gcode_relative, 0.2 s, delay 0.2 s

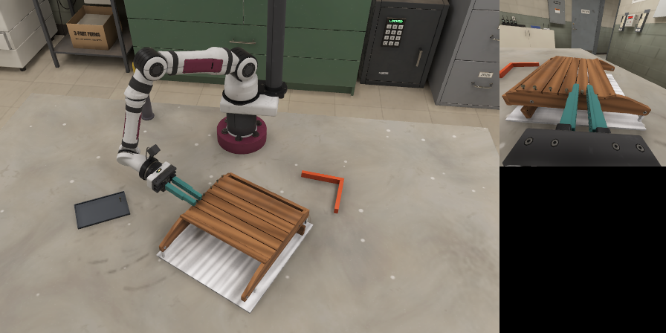R 379 -74 92, 43 89 -17, 90 -44 0, 14. Camera 1177 185 997, -72 -10 -69, -13 99 0

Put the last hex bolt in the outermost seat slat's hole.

G91 G1 X-1.5 Y-5.7 Z13.2 A-5.4 B-4.6 C4.5 S18.3
